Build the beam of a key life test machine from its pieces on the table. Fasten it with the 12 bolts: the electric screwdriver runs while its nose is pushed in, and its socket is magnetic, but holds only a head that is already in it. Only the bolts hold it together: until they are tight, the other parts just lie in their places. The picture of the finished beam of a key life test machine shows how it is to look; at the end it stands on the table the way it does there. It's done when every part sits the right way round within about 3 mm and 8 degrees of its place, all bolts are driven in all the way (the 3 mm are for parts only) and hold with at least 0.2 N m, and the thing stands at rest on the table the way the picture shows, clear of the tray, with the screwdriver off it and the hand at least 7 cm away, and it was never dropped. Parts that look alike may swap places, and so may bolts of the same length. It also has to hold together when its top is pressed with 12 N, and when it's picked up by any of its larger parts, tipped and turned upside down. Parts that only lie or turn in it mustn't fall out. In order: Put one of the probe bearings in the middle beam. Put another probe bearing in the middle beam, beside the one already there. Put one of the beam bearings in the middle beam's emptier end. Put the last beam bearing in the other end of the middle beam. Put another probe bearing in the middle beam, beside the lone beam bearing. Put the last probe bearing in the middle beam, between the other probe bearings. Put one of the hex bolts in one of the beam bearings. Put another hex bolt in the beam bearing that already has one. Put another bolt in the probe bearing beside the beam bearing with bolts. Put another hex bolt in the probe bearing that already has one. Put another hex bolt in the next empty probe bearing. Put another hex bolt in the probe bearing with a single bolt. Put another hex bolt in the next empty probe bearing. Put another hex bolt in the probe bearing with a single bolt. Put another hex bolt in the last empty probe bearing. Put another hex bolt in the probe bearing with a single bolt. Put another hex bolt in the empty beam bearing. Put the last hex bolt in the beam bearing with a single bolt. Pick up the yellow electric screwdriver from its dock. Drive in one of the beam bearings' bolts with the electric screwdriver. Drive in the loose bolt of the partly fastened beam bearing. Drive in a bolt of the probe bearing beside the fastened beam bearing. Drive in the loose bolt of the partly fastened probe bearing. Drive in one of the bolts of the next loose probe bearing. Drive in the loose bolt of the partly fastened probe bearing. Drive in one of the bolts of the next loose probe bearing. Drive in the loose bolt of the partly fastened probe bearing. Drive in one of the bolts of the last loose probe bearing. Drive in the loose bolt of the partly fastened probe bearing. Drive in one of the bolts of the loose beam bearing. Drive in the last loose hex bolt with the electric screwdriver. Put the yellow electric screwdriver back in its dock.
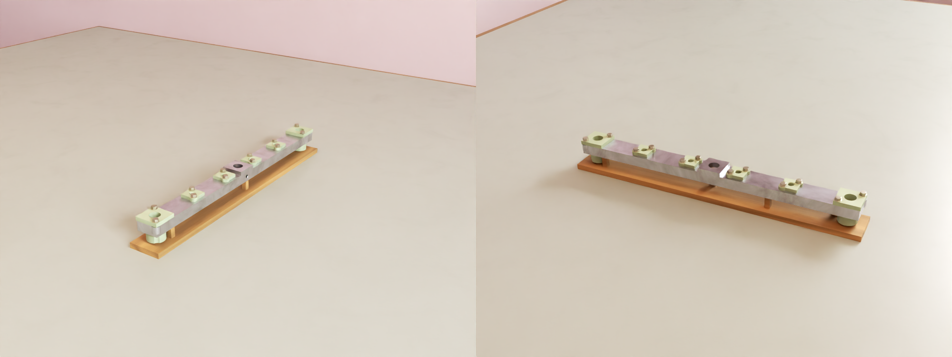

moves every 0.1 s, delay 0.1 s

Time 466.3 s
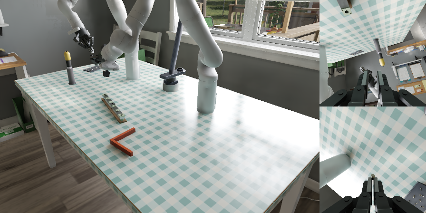C526 R385596655541591498412541524002e414476648 L421586551450549572414481453015e505486516

R505499470494489499500 L484504526503497486500
R505499470494489499500 L484505525503497486500
R505500470495490499500 L484507525503497486500
R504501470494490500500 L484507526503497486500
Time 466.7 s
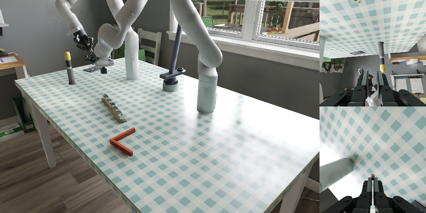C526 R387595642543590497410543507002e415476646 L413588561458555572414501449015e499488522

R504501468494489500500 L485509526502497485500e482511519
R505501467494488499500 L485510525502496485500
R506502463493487499500e498503488 L485511527502496485500
R507503459491486499500 L485514527502496486500e479517522
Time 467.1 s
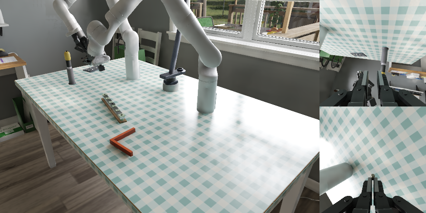C526 R389596629544590497411544488002e415477642 L407592572467561572419522445015e491494529

R507503455491485500500 L488514525502497488500
R507504452491484499500 L491514520501498491500
R508506452491484499500 L494510512500498495500
R509508455491485499500 L497505508
